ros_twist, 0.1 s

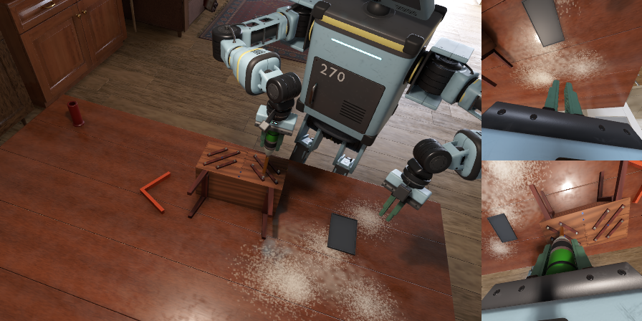R 451 -56 309, 0 -1 -100, 35 -94 1, 37. L 406 328 252, 34 -5 -94, 17 98 1, 12. Base. Camera 1142 270 1019, -59 -36 -73, -60 79 9

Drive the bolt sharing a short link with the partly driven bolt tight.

right_twist: {linear: {x: 0.000, y: 0.000, z: 0.000}, angular: {x: 0.00, y: 0.00, z: 0.00}}
right_gripper: {position: 0.000}
left_twist: {linear: {x: 0.000, y: 0.000, z: 0.000}, angular: {x: 0.00, y: 0.00, z: 0.00}}
left_gripper: {position: 0.012}
cmd_vel: {linear: {x: 0.000, y: 0.000}, angular: {z: 0.00}}
